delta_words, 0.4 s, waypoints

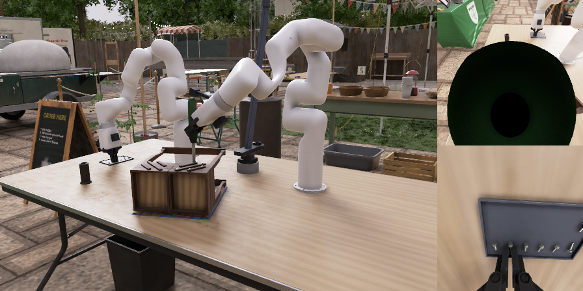R -534 512 1930, 15 98 -12, 62 0 79, 5. L -88 259 1330, -64 64 44, 57 0 82, 29. Camera 544, -1 23 97, 100 3 0

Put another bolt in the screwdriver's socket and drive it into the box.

R left 4 down 3 away 4 tipaway 5 tipleft 6 open 2 L down 5 away 1 tipaway 0 close 29
